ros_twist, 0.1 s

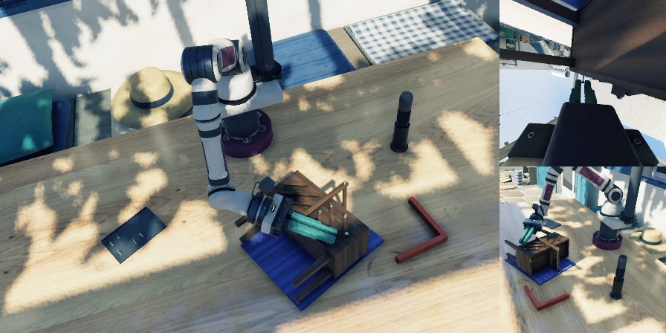R 490 88 141, 57 79 -22, -82 58 -3, 6. Camera 971 -83 947, -67 5 -74, 24 96 -14

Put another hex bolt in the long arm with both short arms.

twist: {linear: {x: 0.000, y: 0.000, z: -0.010}, angular: {x: 0.00, y: 0.00, z: 0.00}}
gripper: {position: 0.000}
